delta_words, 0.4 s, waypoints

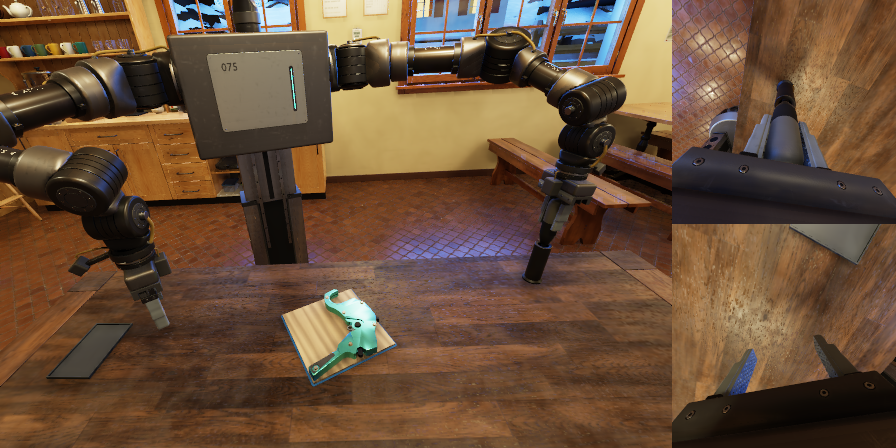R -382 430 448, 0 100 0, -56 0 83, 80. L 519 389 658, -7 100 0, 8 0 -100, 35. Base. Camera 572, -2 49 87, 100 5 0

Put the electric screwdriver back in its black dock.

R left 1 L down 11 near 1 tipaway 0 close 35 B500500500
